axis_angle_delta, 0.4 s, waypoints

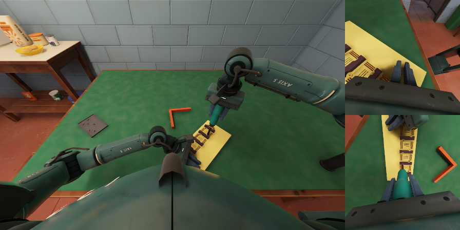R 416 -175 171, 1 0 -100, 50 86 0, 35. L 273 -101 27, -26 -73 -63, -94 34 -1, 9. Base. Head 0 48. Camera 108 0 513, 67 0 -74, 0 -100 0

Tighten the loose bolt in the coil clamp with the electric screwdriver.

right position: 0.0 0.0 0.1; gripper: 0.1
left position: 0.0 0.0 -0.3; rotation: 0.99 -0.16 0.01 0.4; gripper: 0.9
base: 0.0 0.0 0.0
head: -0.1 0.0
